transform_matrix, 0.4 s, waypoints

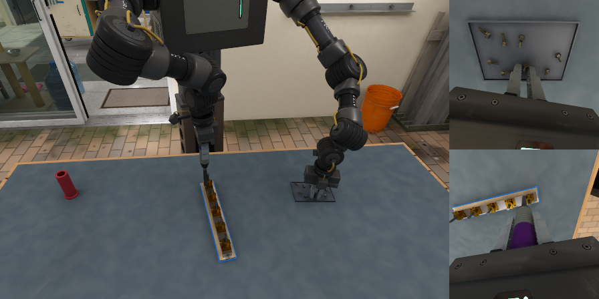R 346 -129 195, 0 0 -100, -99 13 0, 32. L 512 236 15, -1 0 -100, 56 83 0, 12. Camera 1005 -327 777, -71 29 -64, 37 93 1
right matrix: -0.127 -0.992 0.000 0.346 -0.992 0.126 0.003 -0.129 -0.003 0.001 -1.000 0.195; gripper: 0.032
left matrix: -0.828 0.560 -0.005 0.512 0.560 0.828 0.003 0.236 0.006 0.000 -1.000 0.015; gripper: 0.012

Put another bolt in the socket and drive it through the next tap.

right matrix: -0.128 -0.992 -0.006 0.347 -0.992 0.128 0.001 -0.128 0.000 0.006 -1.000 0.195; gripper: 0.000
left matrix: -0.828 0.560 -0.005 0.512 0.560 0.828 0.005 0.236 0.007 0.001 -1.000 0.014; gripper: 0.022
